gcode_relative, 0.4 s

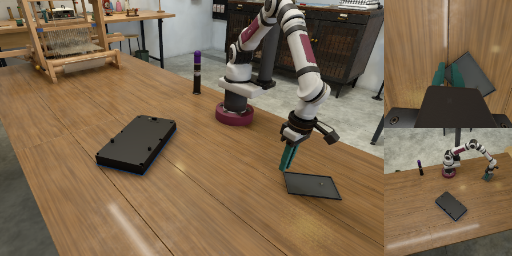R 222 377 72, -1 -8 -100, -100 7 0, 11. Camera 803 615 538, -57 -64 -52, -75 66 1

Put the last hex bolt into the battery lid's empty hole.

G91 G1 X-57.6 Y64.0 Z-14.3 A-0.7 B-0.2 C0.5 S11.5
